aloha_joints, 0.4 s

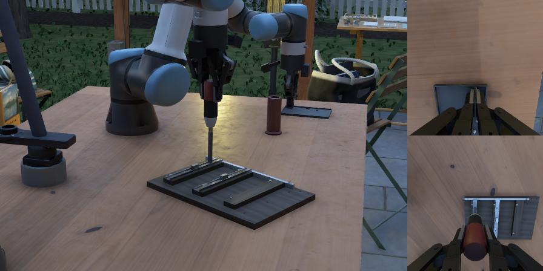R joints 49 19 90 110 90 -11, 358 133 962, 1 2 -100, 87 -50 0, 31. L joints -52 20 119 138 90 -56, 472 736 789, -1 0 -100, 6 100 0, 2. Camera 687 -1263 1324, -23 92 -31, 97 24 0
[-0.914, 0.345, 2.071, 2.414, 1.570, -0.978, 0.02, 0.860, 0.326, 1.571, 1.923, 1.566, -0.191, 0.37]

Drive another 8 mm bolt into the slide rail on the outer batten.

[-0.906, 0.290, 2.049, 2.338, 1.570, -0.969, 0.00, 0.861, 0.333, 1.576, 1.931, 1.569, -0.190, 0.12]
